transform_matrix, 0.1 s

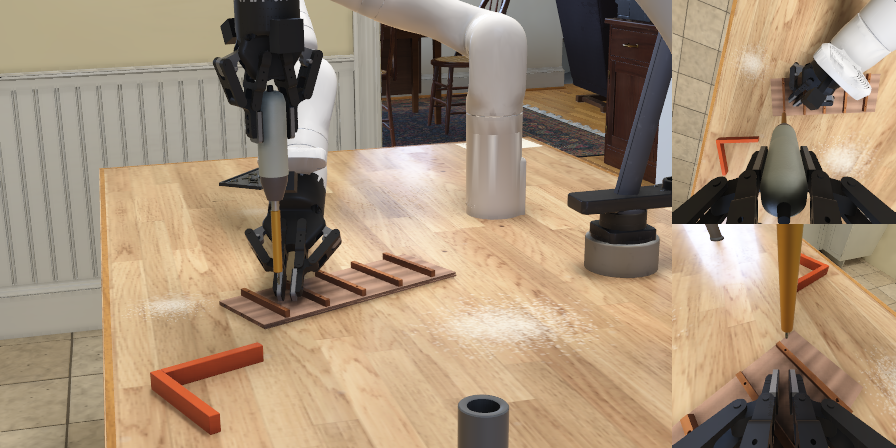R 473 13 33, 25 69 -68, 94 -34 0, 10. L 493 62 251, 0 0 -100, -94 -35 0, 36. Camera 678 1230 450, -21 -94 -27, -97 22 -3
right matrix: 0.237 0.939 0.249 0.473 0.641 -0.344 0.686 0.013 0.730 -0.003 -0.683 0.033; gripper: 0.010
left matrix: 0.347 -0.938 0.002 0.493 -0.938 -0.347 -0.005 0.062 0.005 0.000 -1.000 0.251; gripper: 0.036

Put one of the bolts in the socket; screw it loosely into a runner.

right matrix: 0.237 0.939 0.250 0.473 0.641 -0.344 0.686 0.012 0.730 -0.002 -0.683 0.029
left matrix: 0.346 -0.938 0.002 0.493 -0.938 -0.346 -0.005 0.062 0.005 -0.001 -1.000 0.238; gripper: 0.026
